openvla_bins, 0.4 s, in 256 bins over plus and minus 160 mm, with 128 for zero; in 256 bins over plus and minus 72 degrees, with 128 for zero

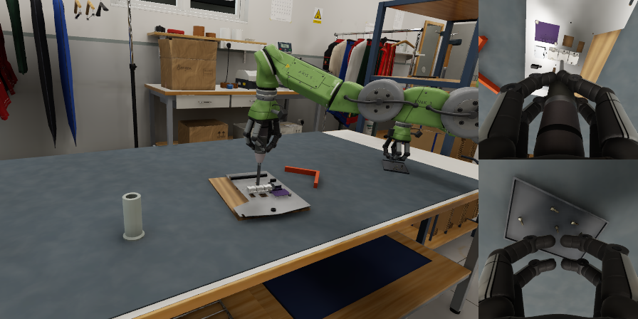R 663 2 1291, -11 95 31, 6 32 -95, 5, tips 19 -11 131, 18 11 131, -18 11 131, -18 -11 131. L 70 -38 924, -5 92 39, -85 16 -50, 0, tips 22 5 141, 18 -10 143, -18 -9 143, -18 17 145. Base. Camera 404, 6 -95 -31

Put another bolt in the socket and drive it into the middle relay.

128 128 128 128 128 128 10 128 128 128 128 128 128 128 128 128 128 128 128 128 129 128 128 128 128 0 128 128 128 128 128 128 128 128 128 128 128 128 128 128 128
